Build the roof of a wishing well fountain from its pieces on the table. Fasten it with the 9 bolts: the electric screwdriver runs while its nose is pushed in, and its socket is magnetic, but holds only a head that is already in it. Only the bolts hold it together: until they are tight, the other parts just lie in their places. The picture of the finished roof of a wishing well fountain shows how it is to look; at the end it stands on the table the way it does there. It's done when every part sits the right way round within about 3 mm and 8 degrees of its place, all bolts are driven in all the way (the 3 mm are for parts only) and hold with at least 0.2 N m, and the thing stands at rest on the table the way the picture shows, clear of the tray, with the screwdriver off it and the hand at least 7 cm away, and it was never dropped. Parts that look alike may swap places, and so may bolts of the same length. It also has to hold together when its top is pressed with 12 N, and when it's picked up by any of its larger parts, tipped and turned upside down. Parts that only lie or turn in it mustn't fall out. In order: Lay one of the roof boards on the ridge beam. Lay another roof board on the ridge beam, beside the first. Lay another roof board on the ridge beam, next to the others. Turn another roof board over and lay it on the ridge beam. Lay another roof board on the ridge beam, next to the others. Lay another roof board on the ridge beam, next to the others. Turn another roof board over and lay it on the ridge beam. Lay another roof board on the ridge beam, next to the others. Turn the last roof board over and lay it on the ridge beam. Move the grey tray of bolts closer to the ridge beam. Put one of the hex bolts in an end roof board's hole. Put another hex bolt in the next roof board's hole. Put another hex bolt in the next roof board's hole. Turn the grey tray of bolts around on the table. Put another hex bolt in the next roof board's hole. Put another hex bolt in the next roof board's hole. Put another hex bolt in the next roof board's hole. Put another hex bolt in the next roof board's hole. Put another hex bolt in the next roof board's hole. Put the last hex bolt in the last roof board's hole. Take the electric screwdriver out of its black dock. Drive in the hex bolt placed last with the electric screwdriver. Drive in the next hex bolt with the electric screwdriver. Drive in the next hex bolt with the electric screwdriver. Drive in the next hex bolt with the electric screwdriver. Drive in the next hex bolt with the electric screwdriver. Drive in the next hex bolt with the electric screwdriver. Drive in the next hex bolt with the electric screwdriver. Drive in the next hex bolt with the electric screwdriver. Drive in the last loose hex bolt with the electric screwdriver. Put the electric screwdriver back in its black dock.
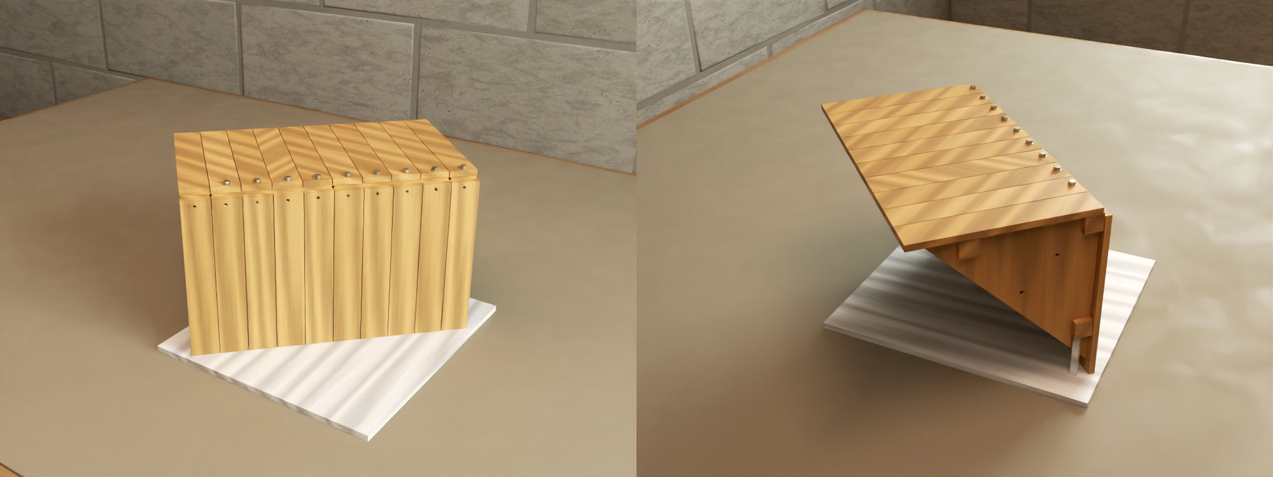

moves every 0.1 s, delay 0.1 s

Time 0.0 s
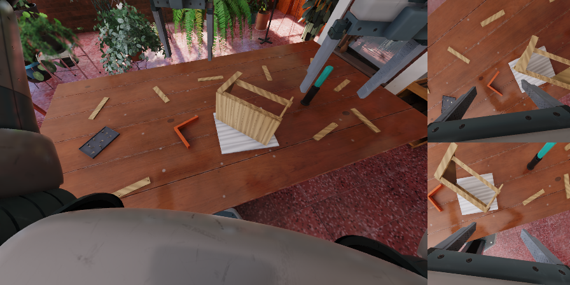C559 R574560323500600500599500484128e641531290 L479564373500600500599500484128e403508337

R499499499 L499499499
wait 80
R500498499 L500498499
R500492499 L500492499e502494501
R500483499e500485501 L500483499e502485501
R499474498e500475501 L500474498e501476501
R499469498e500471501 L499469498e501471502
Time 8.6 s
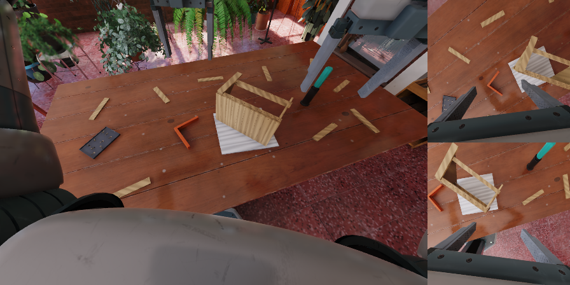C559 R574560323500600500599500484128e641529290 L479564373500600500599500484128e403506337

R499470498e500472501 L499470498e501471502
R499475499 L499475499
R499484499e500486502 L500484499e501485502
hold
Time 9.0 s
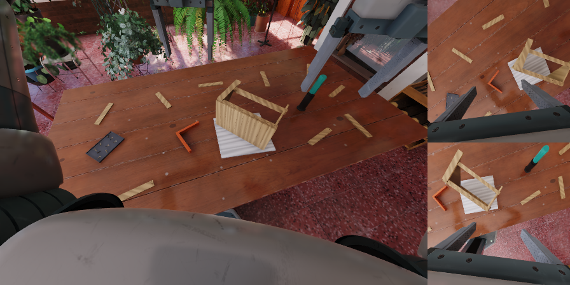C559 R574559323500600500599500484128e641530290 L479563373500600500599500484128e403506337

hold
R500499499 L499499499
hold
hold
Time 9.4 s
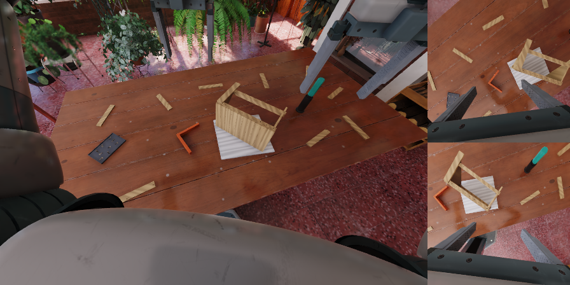C559 R574561323500600500599500484128e641531290 L479564373500600500599500484128e403508337

hold
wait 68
B501499501
B506494507
B514486517
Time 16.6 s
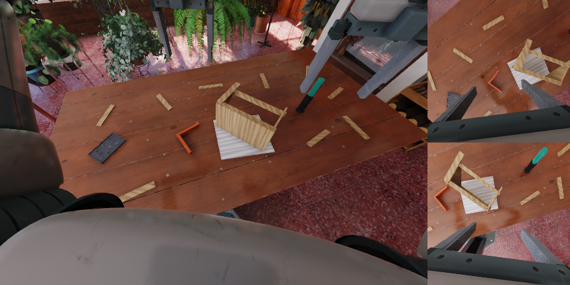C559 R574560323500600500599500484128e642531290 L479564373500600500599500484128e403508338

B522478527
B530471536
B536465543
B541461549
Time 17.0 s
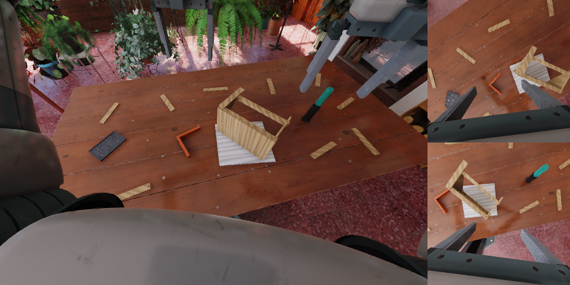C559 R574561324500600500599500484128e642532291 L480564373500600500599500484128e403508338

L500499498 B545458554
B547456557
B548455557
B547456555
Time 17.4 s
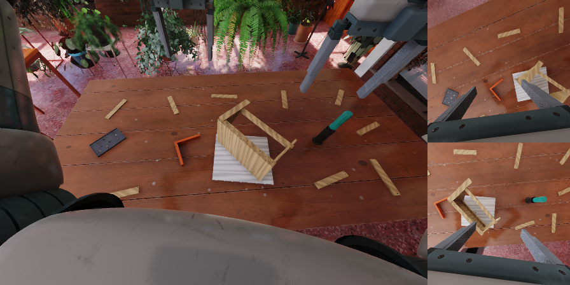C559 R574561323500600500599500484128e641531291 L479564373500600500599500484128e403508338

B544459552
B539463548
B534468542
B527474534
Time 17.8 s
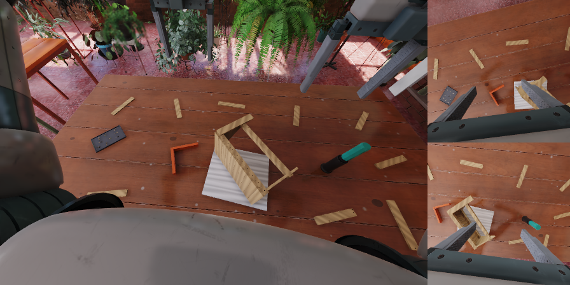C559 R573561323500600500599500484128e641531290 L479564372500600500599500484128e402508337

B520480524
B512488514
hold
hold
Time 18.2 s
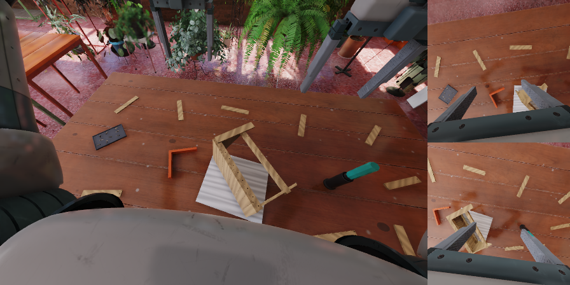C559 R573561322500600500599500484128e640531289 L479564372500600500599500484128e401507336

hold
hold
hold
hold
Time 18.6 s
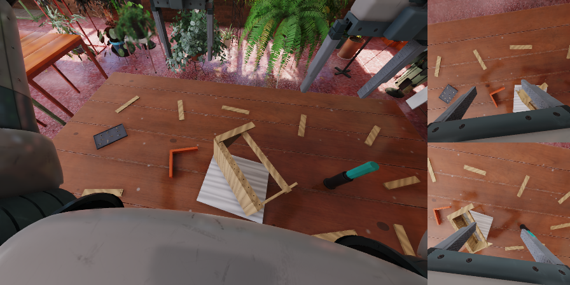C559 R574560323500600500599500484128e642531290 L479564373500600500599500484128e403508338

hold
hold
hold
hold
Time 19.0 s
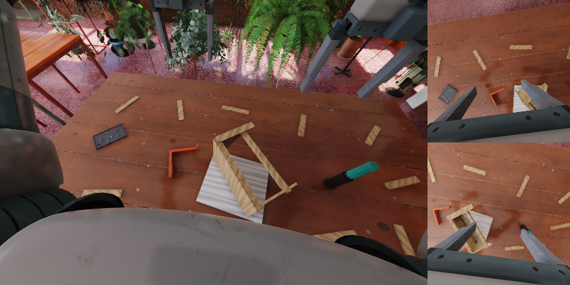C559 R574560323500600500599500484128e642531290 L479564373500600500599500484128e403508337

hold
hold
hold
R499499499500500500460
R503505502500500500460e503501497
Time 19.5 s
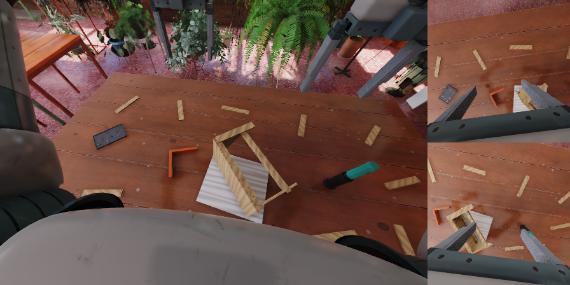C559 R574560323500600500599500484128e641531290 L479564373500600500599500484128e403508337

R508513508500501500460e507501492
R516526516500502500460e512500484
R522536523500503500462e514499480
R527544528501503500500e514497478
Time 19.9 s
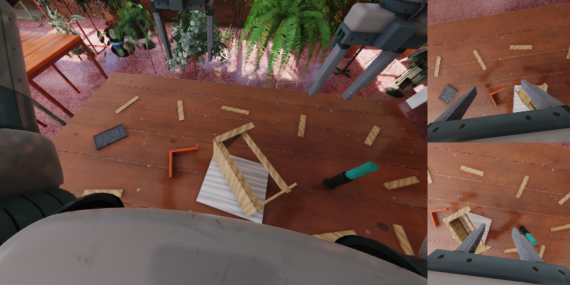C559 R577567327500600499598500482061e644532288 L479565373500600500599500484128e403508338

R530547531501504500500e512504483
R531549532501505500500
R531550533501506500500
R531550533501506500500
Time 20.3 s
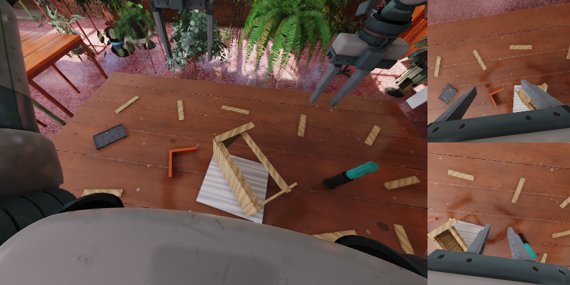C559 R589585339499600499597500476050e648535281 L479564373500600500599500484128e403508338

R532550533501506500500
R532550532501506499500e501523502
R531551532501506499500
R529551532502506499500
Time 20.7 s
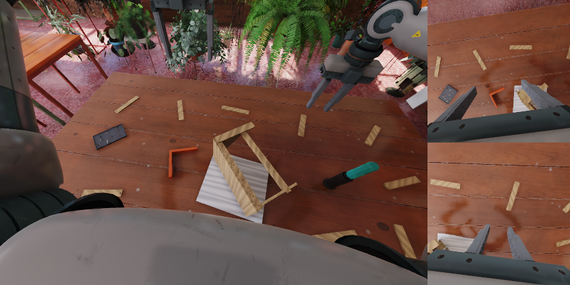C559 R598600348499600499596500471050e649541281 L479564373500600500599500484128e402508337

R528552531502506499500
R528552530501506500500
R528553530501505500500
R526552529501505499500
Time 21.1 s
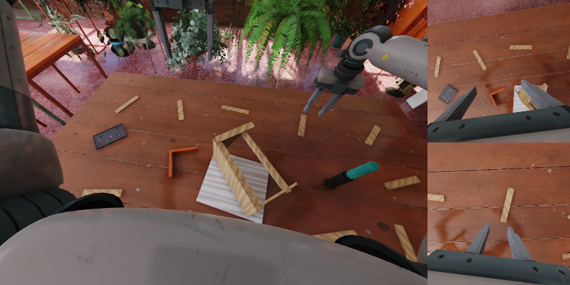C559 R610620360499600499593500463050e647551284 L479564373500600500599500484128e402508337

R524551526501504499500
R520547522501503499500
R517542518502502500500
R512535513502502500500
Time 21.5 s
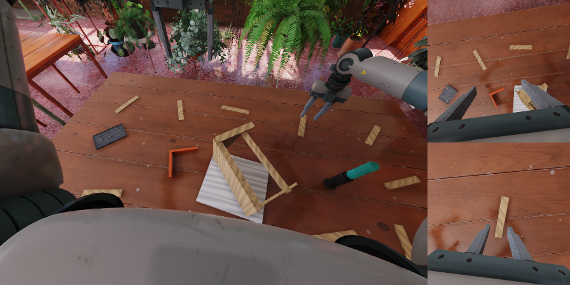C559 R617635368500600499592500460050e645557287 L479564373500600500599500484128e402507337

R507528508
R503518504
hold
hold
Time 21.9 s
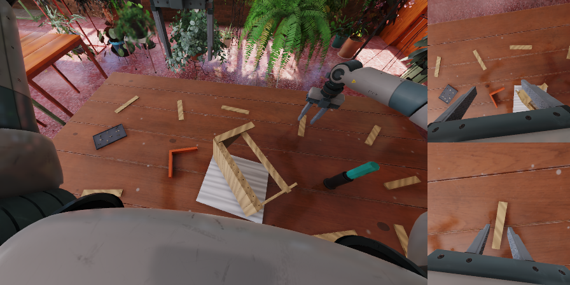C559 R620645371499600500591501459050e643563289 L479564373500600500599500484128e402507337

R499499500500500499500
hold
hold
hold
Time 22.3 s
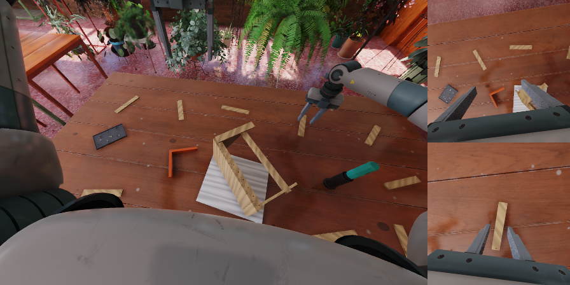C559 R620645371500600500591500459050e642563290 L479564373500600500599500484128e402507337

hold
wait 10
R500499499500500500490
R501505499
R501514499
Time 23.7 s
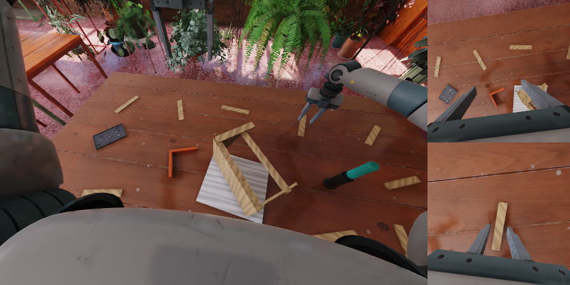C559 R620645371500600500591500459040e642563290 L479564373500600500599500484128e402507337

R501518499
R501517499
R500511500
hold
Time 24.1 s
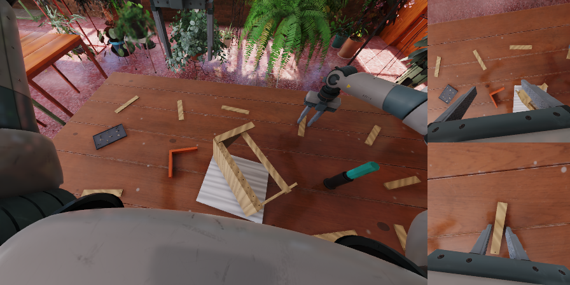C559 R621651371500600500591500459040e642566290 L479564373500600500599500484128e402508337

hold
R499499499500501500500
hold
hold
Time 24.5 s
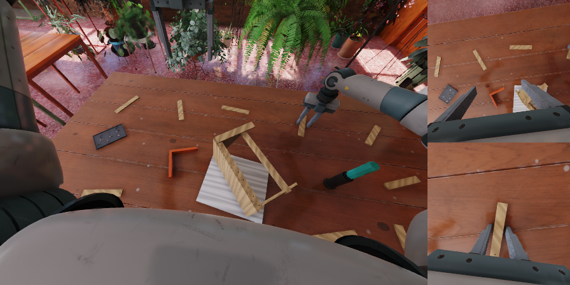C559 R621652371500600500591500458040e641566290 L479564373500600500599500484128e402507337

hold
R500499499500500500460
hold
hold
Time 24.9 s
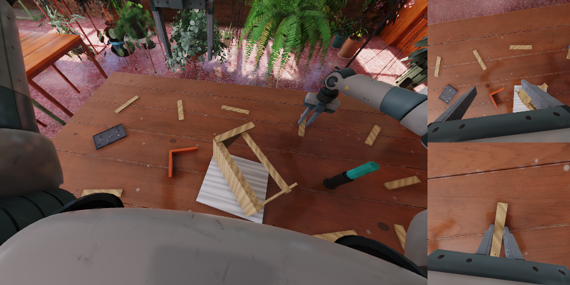C559 R621652371500600500591500458026e641566290 L479564373500600500599500484128e403507337

hold
hold
hold
hold
R499499499
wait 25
R499497499 L498500499500500500460
R499488499 L490505502500501500460
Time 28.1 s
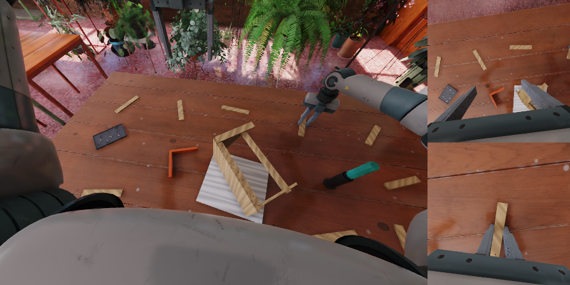C559 R621652371500600500591500458026e641566290 L479564373500600500599500484113e402508337

R498476498 L480511506500501500460
R494460497 L466520511500502500462
R490449495500502500500 L456526515500503500500
R482443490500504500500 L449531517500504500500e466524493
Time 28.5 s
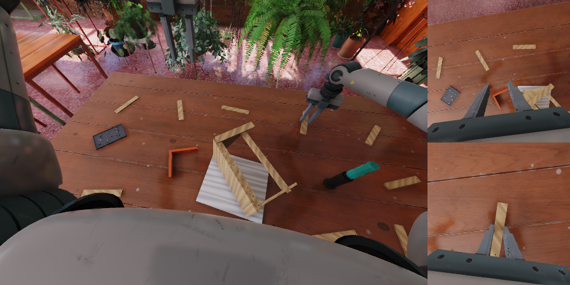C559 R619641370500600500590500457026e643561289 L470570376500600500598500481050e395513336

R476442487500506500500 L446533517500505500500
R468444483500508500500 L445535518500506500500
R463448480499509500500 L446535518501506500500
R458453477499510500500 L445535519501507500500
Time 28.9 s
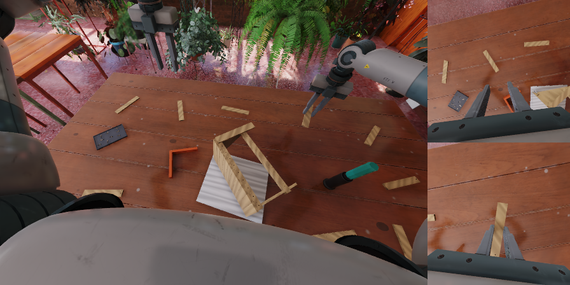C559 R610623366500600501586500450026e645553288 L452582383500600499597499475050e383522333

R455457476499511500500 L445535519501507500500e475523488
R451463474499512501500 L445535519500507500500
R448468472499512501500 L445536519500507501500
R445473470499513501500e490486513 L446536519501507501500
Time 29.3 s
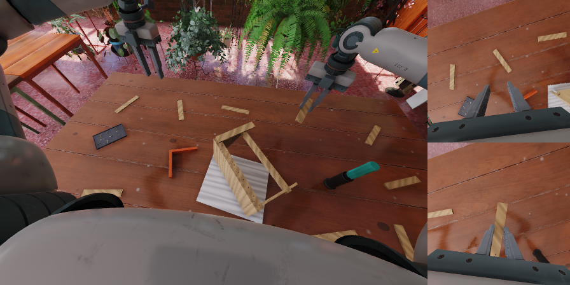C559 R594609357501600501579500439026e644548289 L434594390501600499594499467050e375529329

R443478470499513501500 L446536518501507500500
R442483469499513501500 L446536518501507500500
R442487469500513500500 L446537518501508500500
R441490469500513500500 L447537518501508501500
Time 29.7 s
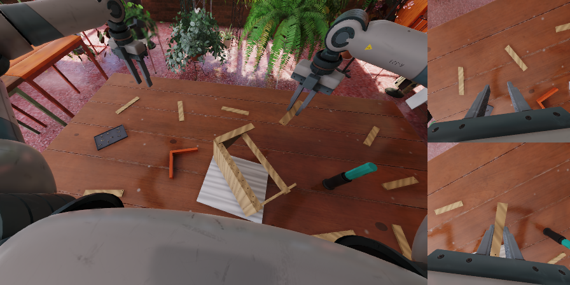C559 R574604348501600501568500427026e640545295 L415609398501600499591499459050e369538325

R441492468499512501500e475491526 L448536518501507501500
R441493468499512501500 L448536518501507501500
R442493468499512501500 L448537518501506500500
R442494468500511501500 L448538518501506500500
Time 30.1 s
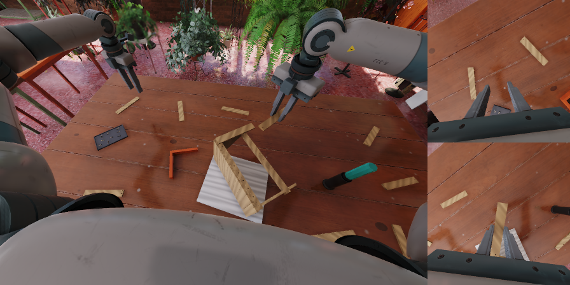C559 R554602338501600500557500418026e631542304 L397622404501600499587499451050e367545324

R442495468500510501500 L449539517501506501500
R444497469500509501500e459492529 L452539517501505501500
R448501471499508501500 L456537515501504501500e515521513
R457508476499506501500 L463534513501503501500
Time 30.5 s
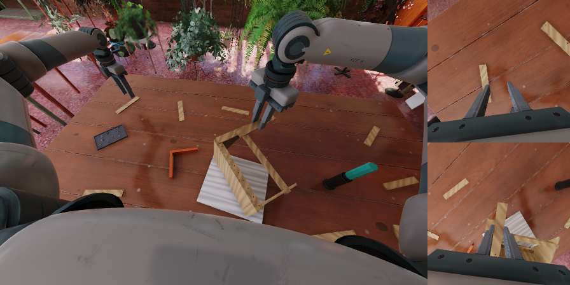C559 R534600328501600501547500412026e618538314 L380635410501600499584499446050e370552327

R467515481499504501500 L470528511501503501500
R480519487 L480524507
R490519492 L488519505
R497513496 L495512502
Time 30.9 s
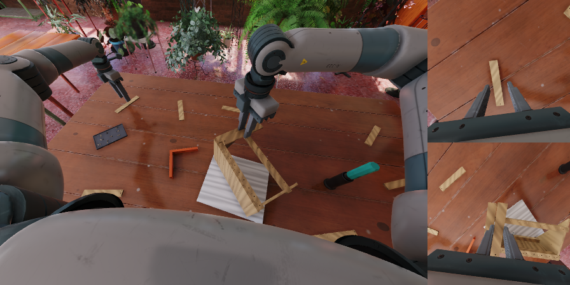C559 R526604323500600500544500410026e611539319 L372643414501600499582499443050e374556330

hold
hold
hold
hold
hold
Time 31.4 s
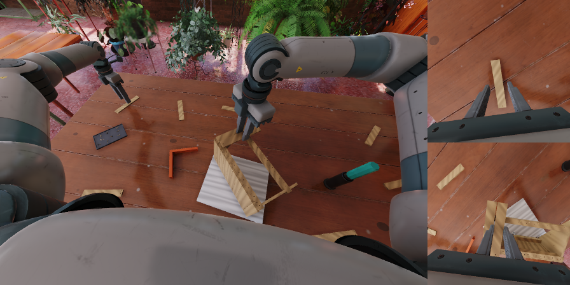C559 R525607323500600500544500410026e610542319 L371646414500600500582500443050e376558331

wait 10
R500501499
R500502500501501500500
R500504500
R501504500
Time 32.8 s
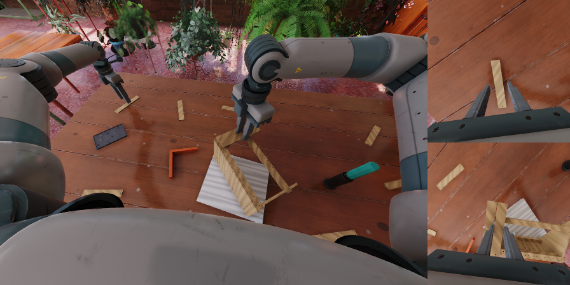C559 R525608323500600500543500410026e610542320 L371646414500600500582500443050e376558331

R501503499
R501502499
R500501499
R500501500
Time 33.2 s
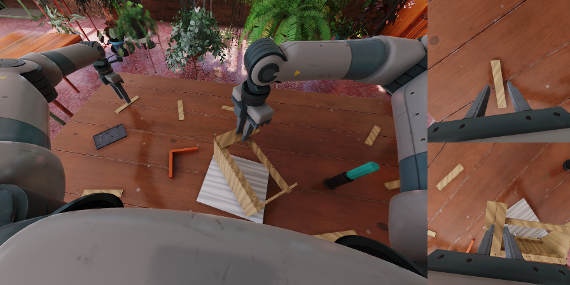C559 R525609323500600500543500410026e610543320 L371646414500600500582500443050e376558331

hold
hold
hold
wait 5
R500500499500500500514
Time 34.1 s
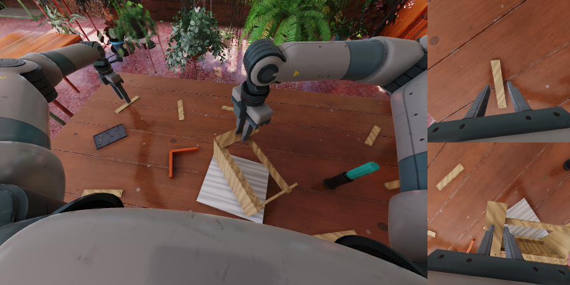C559 R525609323500600500543500410026e609543320 L371646414500600500582500443050e376558331

R500500499500500500504
R500499499
R501497499
R501495498
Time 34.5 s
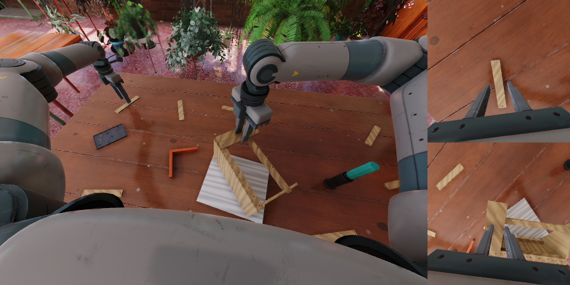C559 R525609323500600500543500410030e609543320 L371646414500600500582500443050e376558331

R501494498
R501495499500500500514
R501495499
R501496499
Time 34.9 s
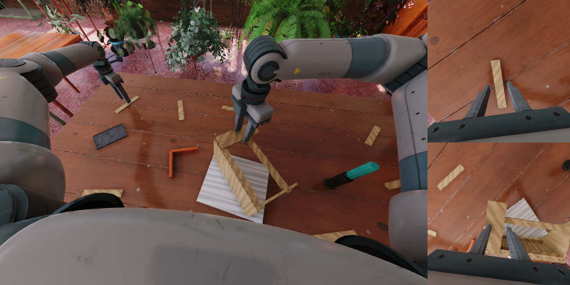C559 R525608323500600500543500410044e609542320 L371646414500600500582500443050e376558331

hold
hold
hold
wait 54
L501501498500500500490
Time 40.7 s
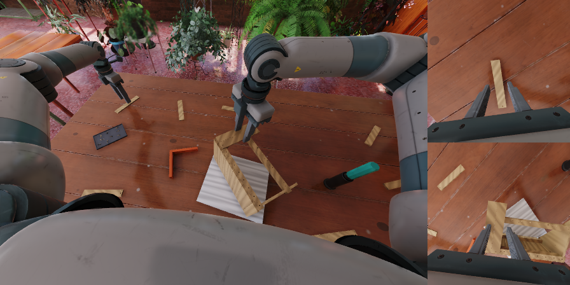C559 R525607323500600500543500410044e609542320 L371646414500600500582500443050e376558331

L501508499
L501515499
L501517499
L500514499
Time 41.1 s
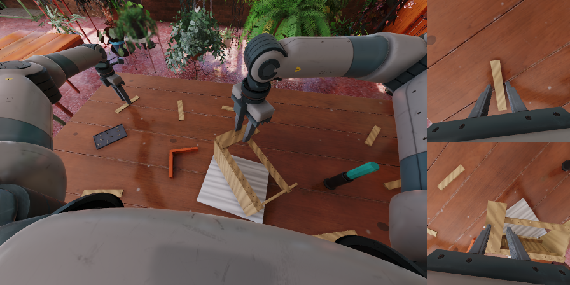C559 R525607323500600500543500410044e609542320 L371650415501600500582499443040e377561332

L501507499
L501502498
hold
hold
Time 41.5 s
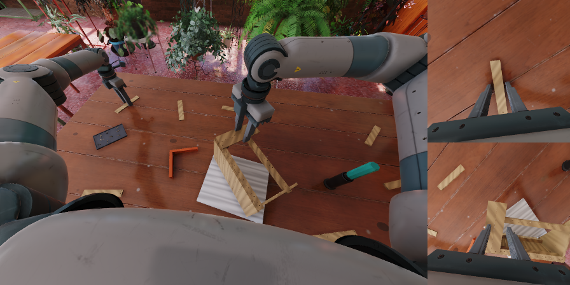C559 R525607323500600500543500410044e609542320 L371652415500600500582499443040e378562332

hold
L501499499501500500460
hold
hold
hold
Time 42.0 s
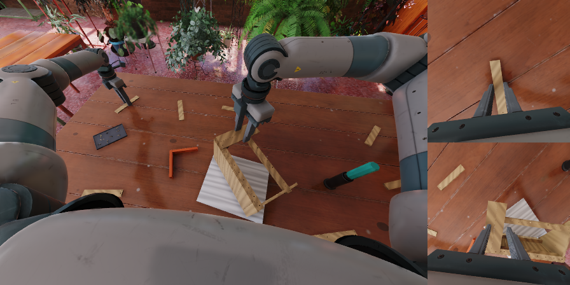C559 R525607323500600500543500410044e609542320 L371653415501600500582500443026e377562331

L501498498
hold
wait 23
R502497499 L501495498
R508490498 L502486497
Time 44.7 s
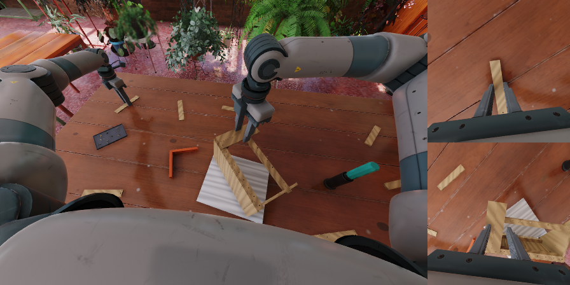C559 R525607323500600500543500410044e609542320 L371652415501600501582500443026e377562331

R518482497500501500500 L505474495
R533478495500505500500 L511461488e485476490
R548478494500509500500 L518453480500501500500
R558481493500514500500 L527453470499502500500
